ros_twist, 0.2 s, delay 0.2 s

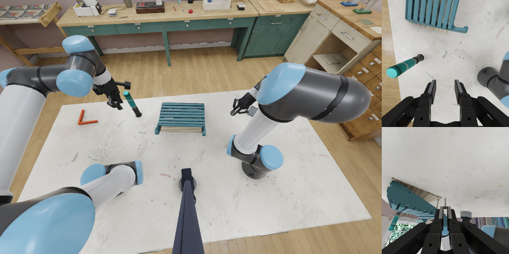R 402 -355 119, -26 67 -70, -86 -49 -14, 6. L 379 300 330, 0 0 -100, -100 -10 0, 36. Camera -94 -7 847, 49 -6 -87, -11 -99 0

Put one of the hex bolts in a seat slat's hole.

right_twist: {linear: {x: -0.010, y: 0.210, z: 0.046}, angular: {x: 0.53, y: 0.41, z: -0.13}}
right_gripper: {position: 0.000}
left_twist: {linear: {x: 0.000, y: 0.000, z: 0.000}, angular: {x: 0.00, y: 0.00, z: 0.00}}
left_gripper: {position: 0.036}
